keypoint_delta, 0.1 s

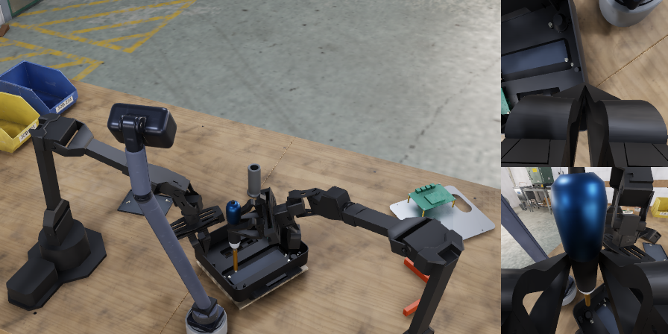R -58 1021 1048, -94 33 -4, -4 -1 100, 29. L -138 1179 1116, 22 97 -10, -91 17 -37, 0. Camera 1282, -1 63 78, 100 2 0

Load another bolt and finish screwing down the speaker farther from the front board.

R498523496499501504499500494 L500504500
